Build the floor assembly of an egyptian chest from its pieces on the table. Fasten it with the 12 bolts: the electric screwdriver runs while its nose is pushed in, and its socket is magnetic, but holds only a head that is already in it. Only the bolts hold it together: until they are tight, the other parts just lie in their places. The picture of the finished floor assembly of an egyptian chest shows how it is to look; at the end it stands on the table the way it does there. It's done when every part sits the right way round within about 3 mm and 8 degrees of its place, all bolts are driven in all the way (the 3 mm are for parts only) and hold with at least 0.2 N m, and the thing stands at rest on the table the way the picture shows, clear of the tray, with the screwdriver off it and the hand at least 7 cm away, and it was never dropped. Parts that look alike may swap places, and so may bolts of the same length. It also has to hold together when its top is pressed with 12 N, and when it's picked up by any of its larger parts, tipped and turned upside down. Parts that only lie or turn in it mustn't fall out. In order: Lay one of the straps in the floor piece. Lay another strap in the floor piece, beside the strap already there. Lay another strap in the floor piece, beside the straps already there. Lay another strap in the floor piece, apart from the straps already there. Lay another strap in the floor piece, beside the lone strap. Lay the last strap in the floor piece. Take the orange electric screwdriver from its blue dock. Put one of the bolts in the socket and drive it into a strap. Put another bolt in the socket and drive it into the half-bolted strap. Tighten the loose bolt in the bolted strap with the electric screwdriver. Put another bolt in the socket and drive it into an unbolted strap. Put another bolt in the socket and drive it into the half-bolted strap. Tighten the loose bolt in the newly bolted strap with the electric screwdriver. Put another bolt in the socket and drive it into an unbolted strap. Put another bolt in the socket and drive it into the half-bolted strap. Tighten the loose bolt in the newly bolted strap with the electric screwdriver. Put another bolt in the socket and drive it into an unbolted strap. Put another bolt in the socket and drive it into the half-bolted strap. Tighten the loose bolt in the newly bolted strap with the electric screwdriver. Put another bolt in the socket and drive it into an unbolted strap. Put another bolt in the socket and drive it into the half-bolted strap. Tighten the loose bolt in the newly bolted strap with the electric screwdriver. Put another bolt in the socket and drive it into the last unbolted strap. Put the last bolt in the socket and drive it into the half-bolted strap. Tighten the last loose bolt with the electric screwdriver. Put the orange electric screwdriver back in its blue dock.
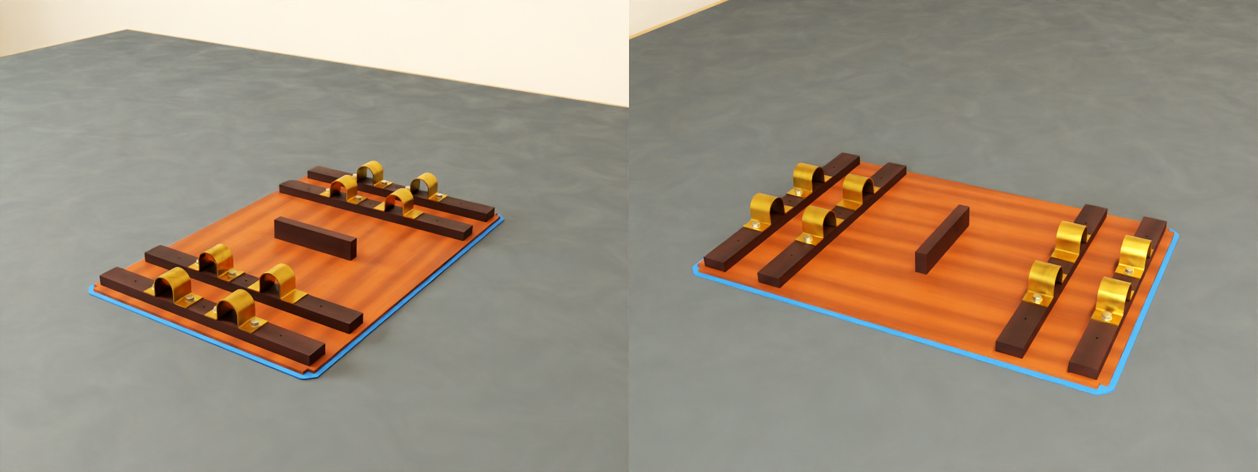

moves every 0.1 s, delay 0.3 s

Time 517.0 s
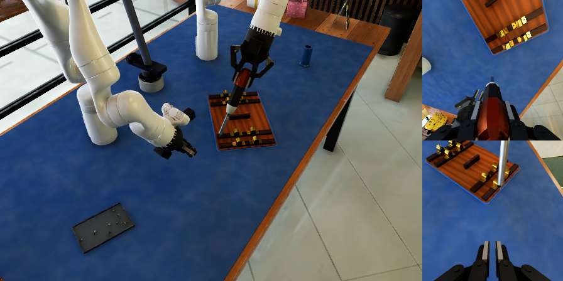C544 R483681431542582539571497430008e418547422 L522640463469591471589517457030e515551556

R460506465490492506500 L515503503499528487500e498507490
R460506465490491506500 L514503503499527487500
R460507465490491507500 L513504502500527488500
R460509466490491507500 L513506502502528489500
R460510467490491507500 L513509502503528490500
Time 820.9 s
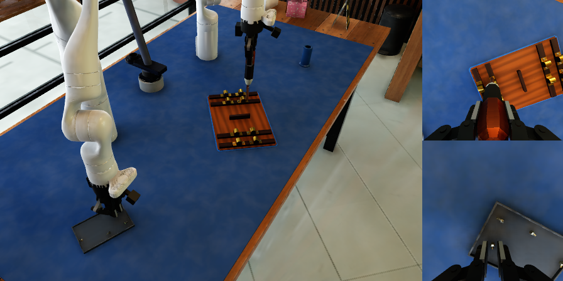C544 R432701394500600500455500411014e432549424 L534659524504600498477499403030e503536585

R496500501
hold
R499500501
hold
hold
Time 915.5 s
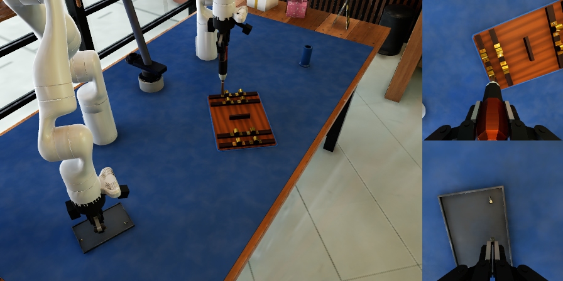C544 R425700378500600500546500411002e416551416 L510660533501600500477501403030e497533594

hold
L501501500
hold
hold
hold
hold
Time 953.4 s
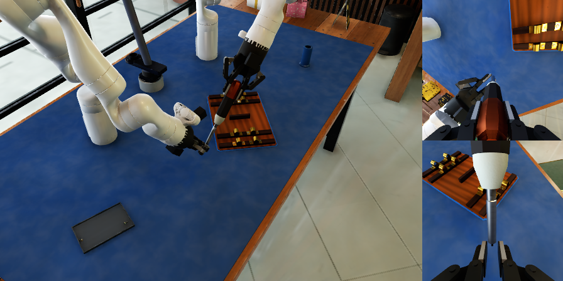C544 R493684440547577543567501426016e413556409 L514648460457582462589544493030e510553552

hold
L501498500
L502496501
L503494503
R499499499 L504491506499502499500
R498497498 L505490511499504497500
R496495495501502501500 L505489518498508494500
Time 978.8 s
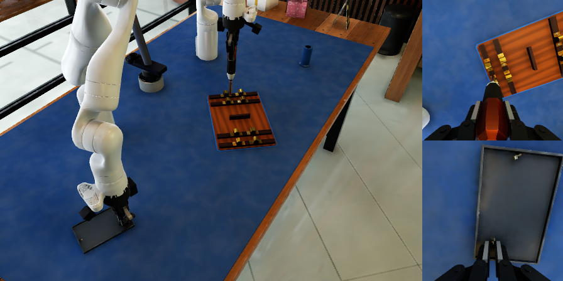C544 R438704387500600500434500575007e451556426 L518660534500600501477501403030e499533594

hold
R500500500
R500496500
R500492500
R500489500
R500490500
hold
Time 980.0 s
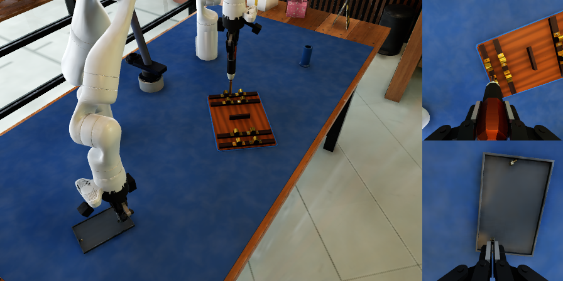C544 R438699387500600500434500575002e450554429 L518660534500600501477501403030e499533594

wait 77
R501497501500499500500 L500501500
R503494502500496500500 L500502500
R506491505501491498500 L500504500
R509490508502485497500 L500506500
R512488511503478496500
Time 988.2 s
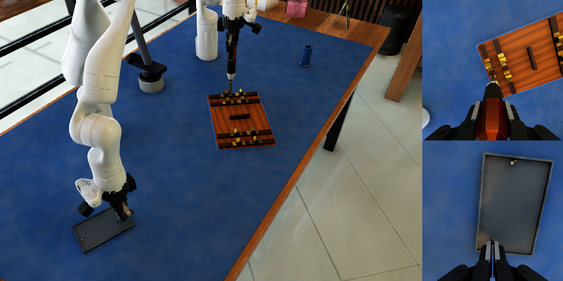C544 R438699387500600500433500575002e450554430 L518660534500600501477501403030e499533594

R516486513503473495500 L500505501
R517487515503470494500
R518488517502469492500
R518490518502469492500e483492504 L499504500
R518490517501469491500
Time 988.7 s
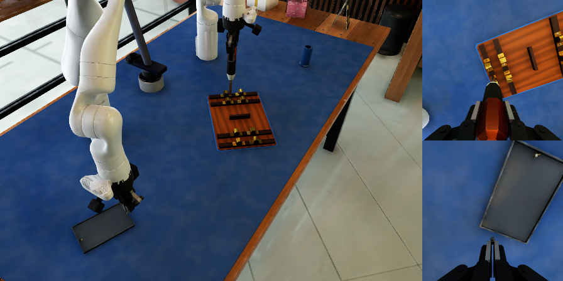C544 R444693392505600504413502550002e444549433 L518661534500600501477501403030e499533593

R518491516501470491500
R517491516500471491500 L500504500
R517493515500471491500 L500505500
R516494514499472490500
R516495514499473490500
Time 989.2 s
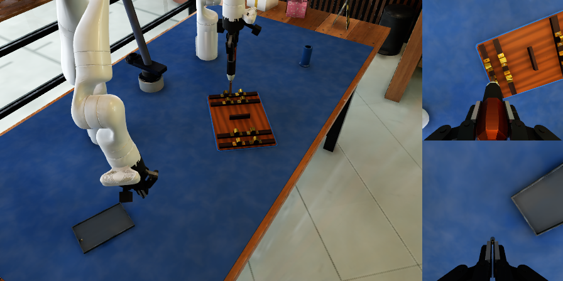C544 R453688401515598513401515495002e435544435 L518661534501600501477501403030e499533593

R516494514498473489500
R516495514498474489500 L500504501
R515496514498475489500
R515497514497475489500
R515498514497475489500
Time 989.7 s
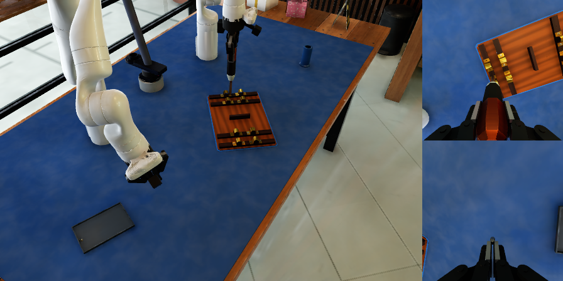C544 R462684409523595520421530447002e428543434 L518661534500600501477501403030e499533593

R515498514496475488500
R515498514496476488500
R515499514496477488500 L499504501
R515500514495477488500
R514500514495477487500e494504490
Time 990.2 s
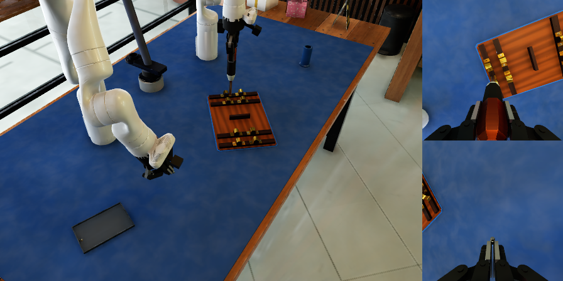C544 R470683416530591528460538417002e423543430 L518661534500600501477501403030e499533593

R514500513495478487500
R514501512494478487500
R515501513494478486500
R515501514494478486500
R515502513493479486500
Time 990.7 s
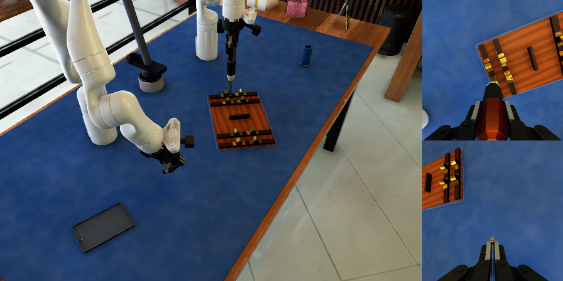C544 R478683424537586534507534406002e420546425 L518661534501600501477501403030e499533593

R515502514493479486500
R515502514493481486500
R515501515494484488500
R514501515495488491500
R512501514497492494500
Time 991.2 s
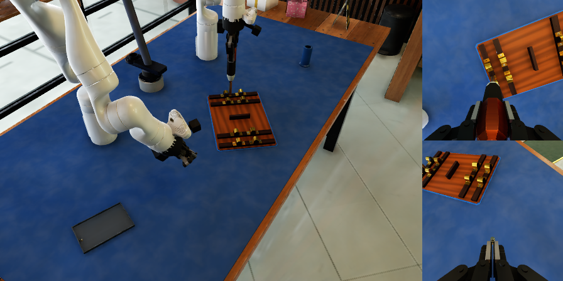C544 R486683431543581540550515415002e416551416 L518661534501600501477501403030e499533593

R509500513499495496500
R506499509
R504500506
hold
hold
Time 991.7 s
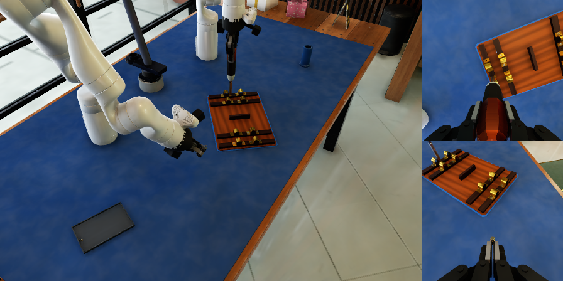C544 R492684439546577544568500427002e415555410 L518661534501600501477501403030e499533593

hold
hold
R500500499499500500500
hold
hold
hold
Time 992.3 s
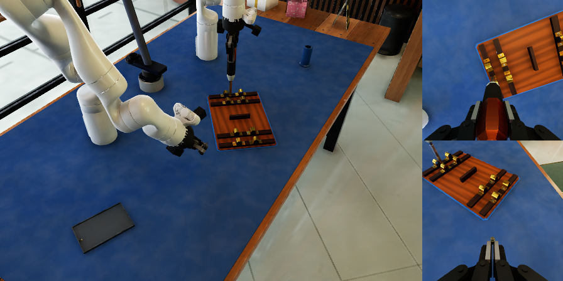C544 R493684440547577544568500427002e415555410 L518661534501600501477501403030e499533593

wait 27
L500503500
L500500500
L500498500
L503499499501500502500
L508501496503500506500
L516502493505500511500e513509468
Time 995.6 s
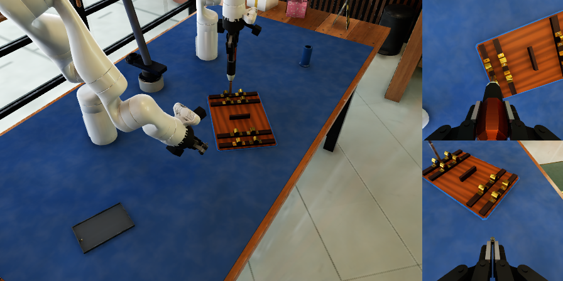C544 R493684440547577543568499427002e415555410 L518661534501600501477501403030e499533593

L520503491506500513500
L524505490507500516500
L525507489507501516500
L527510489507500517500
L527512489507500516500
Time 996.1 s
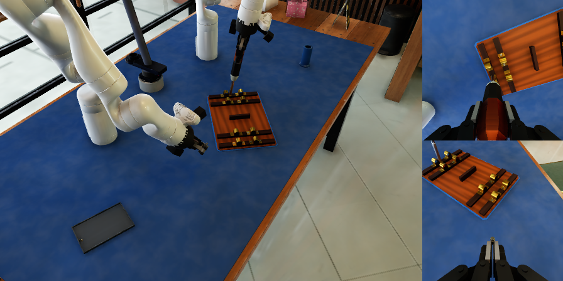C544 R493684440547577543568499427002e415555410 L526661531482598508477504403030e505537582

L525513490507500515500
L520512491506500512500
L515510493505500509500
L511507495503500506500
L507501497501500503500
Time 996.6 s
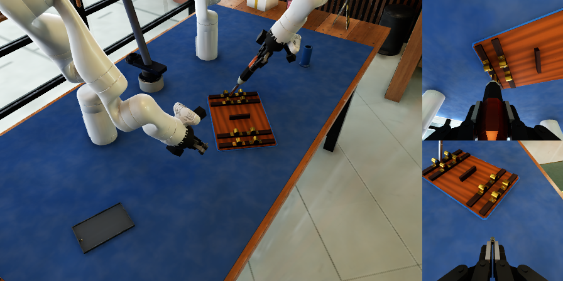C544 R493684440547577543568499427002e415555410 L539666525452585521474509404030e530554559

L504495498
L502491499
L502492499
hold
hold
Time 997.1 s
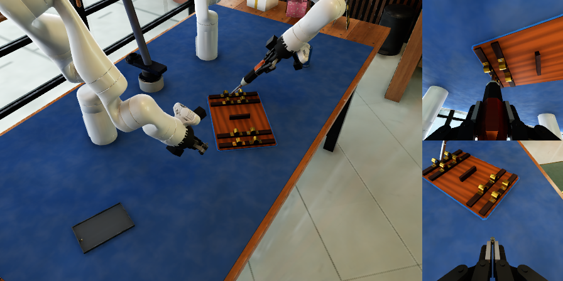C544 R493684440547577543568499427002e415555410 L543667523445580524473511404030e540564553

hold
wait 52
L500498500
L501496500
L500493500
L498489499500500499500
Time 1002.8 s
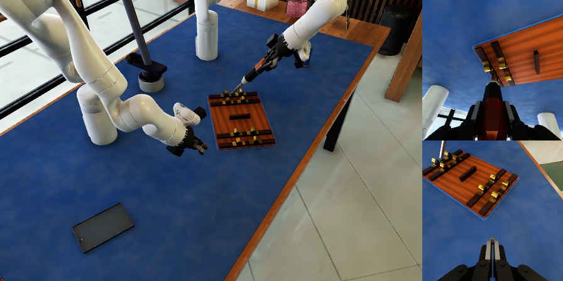C544 R493684440547577543568499427002e415555410 L544666523445580524473511404030e540563553

L493485498500500496500e483488504
L487482498500501493500
L480481499499502490500
L472481500499502486500
L466483500499502484500
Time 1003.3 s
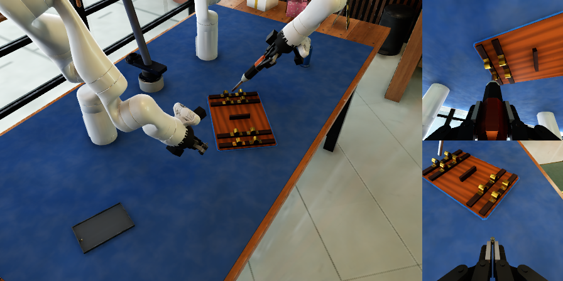C544 R493684440547577543568499427002e415555410 L542662523447582524474511404030e537560554

L464487501499502483500
L465491502499502483500
L465495501498502484500
L468499501498501486500
L475503501499501489500
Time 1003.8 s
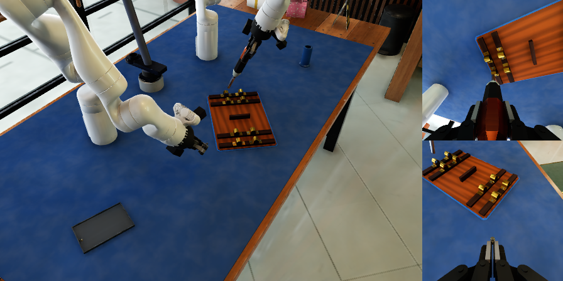C544 R493684440547577543568500427002e415555410 L528654523471593524474517405030e514546564

L482505501499501492500
L488507501500501496500
L493506500500500498500e491500499
L497506499500500499500
L499504500
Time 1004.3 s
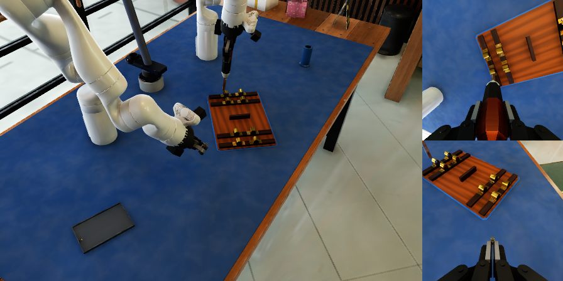C544 R493684440547577543568500427002e415555410 L513655523495597522476520405030e499540572

hold
hold
hold
hold
hold
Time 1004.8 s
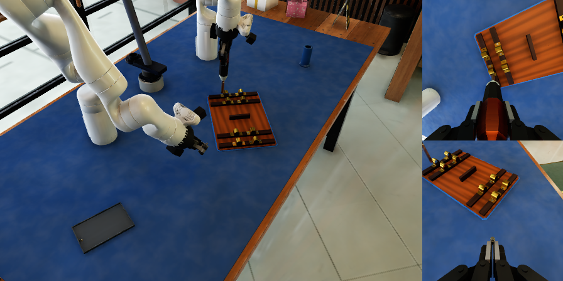C544 R493684440547577543568499427002e415555410 L511658524497597522477521405030e497540572

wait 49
L500500500
L500501500
L499503500
L499505501
L499505501
L500504501
L500503500
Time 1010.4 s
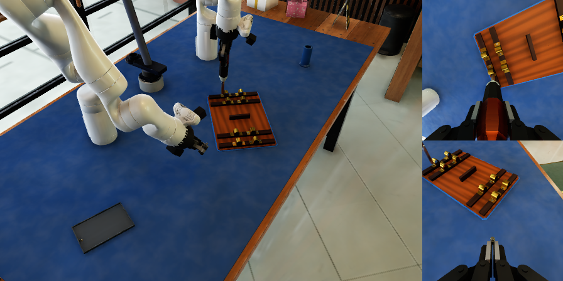C544 R493684440547577543568499427002e415555410 L511659523497598522477520405030e497540571

L500502500
hold
L500500501
L500500503
L499500505498500499500
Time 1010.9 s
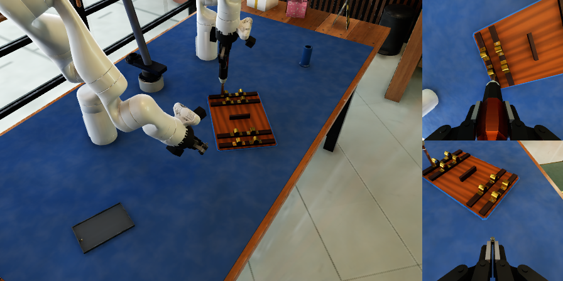C544 R493684440547577543568500427002e415555410 L511661524496597522477521405030e497541570

L499500510496500499500
L499499516492500499500
L499499519490500499500
L498499519489500498500
L498501514492500499500
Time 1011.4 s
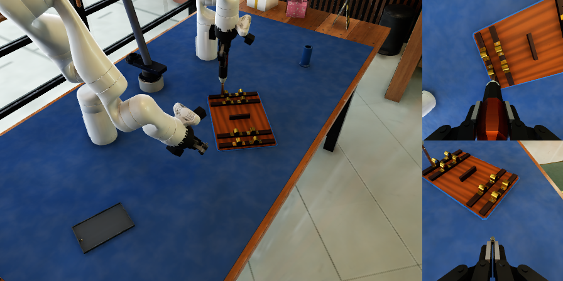C544 R493684440547577543568500427002e415555410 L511660526497599516477515404030e497539575

L499502506
L500504501500500500500
L500504500
L500505501
L500505500
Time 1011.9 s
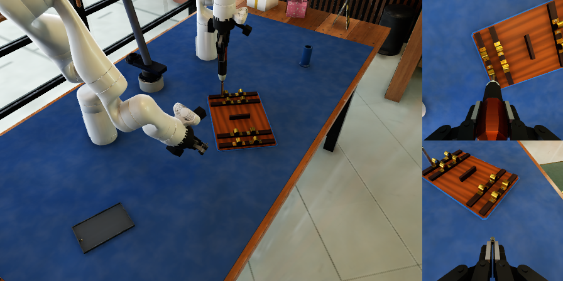C544 R493684440547577543568500427002e415555410 L510660533499600501477501403030e497533594

L500506500
hold
L500504501
hold
hold
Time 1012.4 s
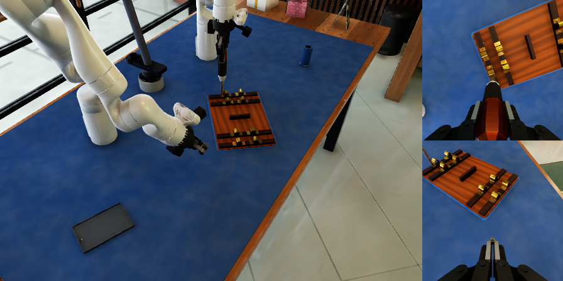C544 R493684440547577543568499427002e415555410 L510661533499600502477501403030e497533593

hold
hold
hold
hold
hold
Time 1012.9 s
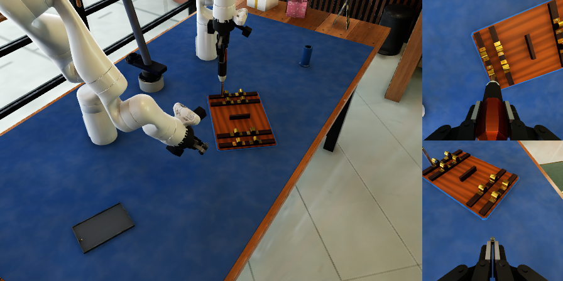C544 R493684440547577543568499427002e415555410 L510661533499600501477501403030e497533593

hold
hold
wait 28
L500501500
L500498500
L498499496503500499500
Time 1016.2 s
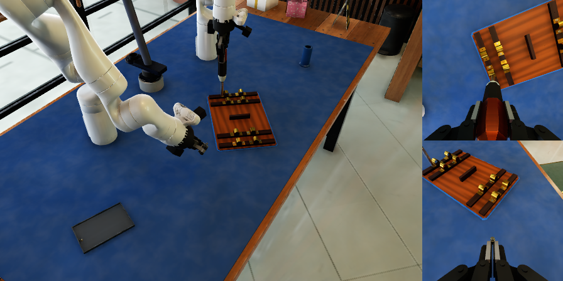C544 R493684440547577543568499427002e415555410 L510661533499600501477501403030e497533593

L496501492505500497500
L492503486509500494500
L489504482512500493500
L488505477515500492500
L487507475516501491500
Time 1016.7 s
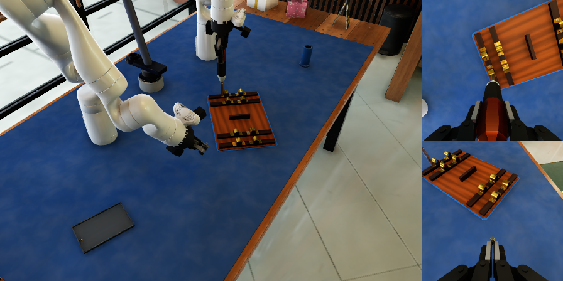C544 R493684440547577543568500427002e415555410 L509661531502600507477507403030e496534589

L487510475517501491500e475535436
L488511476517500491500
L489512478515500491500
L490513480514501491500
L492511485511501493500
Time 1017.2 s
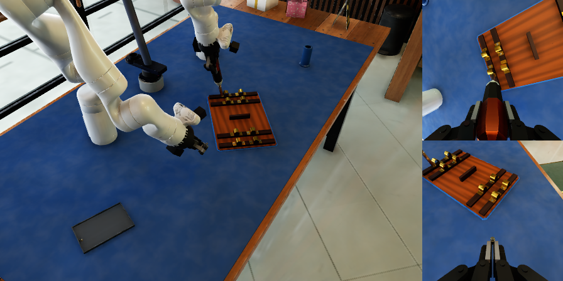C544 R493684440547577543568500427002e415555410 L502664518517592536480539410030e487547559

L495508489508500495500
L497501494504500497500
L497496496
L498492497
L498492497
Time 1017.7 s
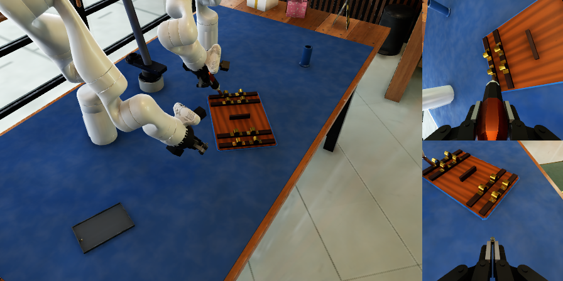C544 R493684440547577543568499427002e415555410 L498669510526580554486559420030e479567536

L499495499
L499497499
hold
L500499500
hold
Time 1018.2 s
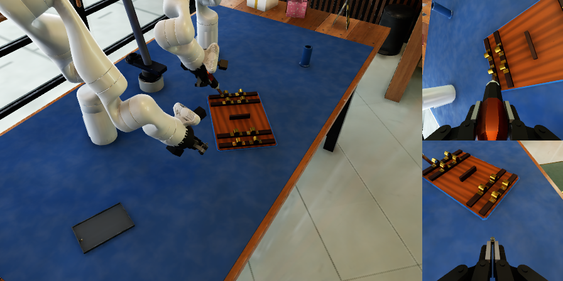C544 R493684440547577543568499427002e415555410 L497666508527579554486559421030e478569536

hold
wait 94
L500498500
L499496499
L499493498
L501488495499499501500
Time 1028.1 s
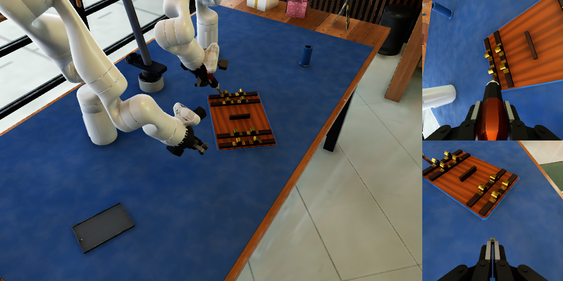C544 R493684440547577543568499427002e415555410 L497666508527579554486559421030e478569536

L503482492496498502500
L507476488493496504500
L509472483489495507500
L514469479485493511500e525475521
L517467476482491513500
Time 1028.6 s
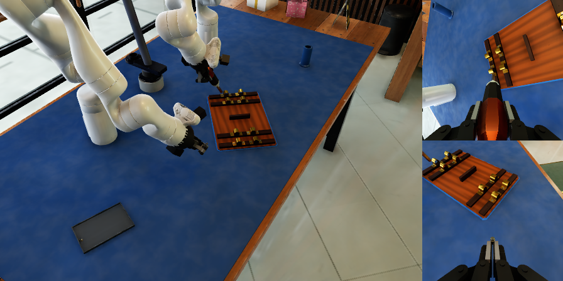C544 R493684440547577543568499427002e415555410 L498660506524582552486556418030e480567537

L520470474480489515500
L520474474479488517500
L522479474478488518500
L522484474478488518500
L521491474479488518500
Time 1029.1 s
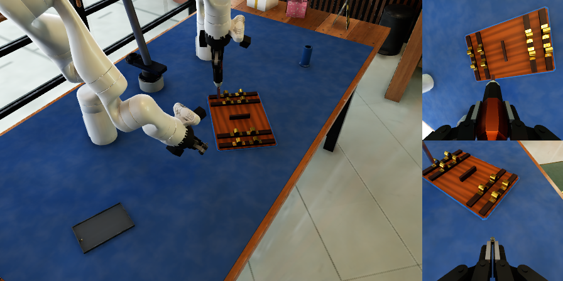C544 R493684440547577543568499427002e415555410 L506645494498597526492526404030e493554548

L518497475480488519500
L517503477481489518500e529496516
L516507478482489518500
L513510477484490517500
L511513478486491516500
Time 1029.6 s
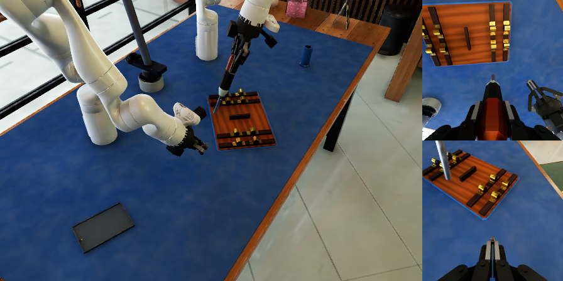C544 R493684440547577543568499427002e415555410 L516640481466593485511488401030e512547562

L506515480488493514500
L504515483490495511500
L501513487493497508500
L499511491496498505500
L498507494
